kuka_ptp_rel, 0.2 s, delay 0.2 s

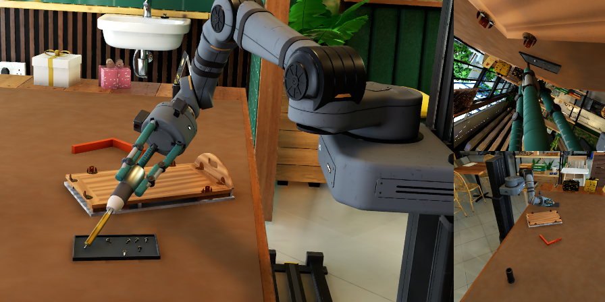R joints -40 101 70 76 15 102 -79, 507 -40 85, 37 81 -45, -44 -27 -86, 37. Torso joints 712. Base. Camera 337 1227 528, -1 -96 -28, -100 -1 6

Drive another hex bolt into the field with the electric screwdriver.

PTP_REL {A1 -0.57, A2 0.95, A3 -2.39, A4 1.08, A5 -0.82, A6 -0.20, A7 0.78}
GRIP(19.7)
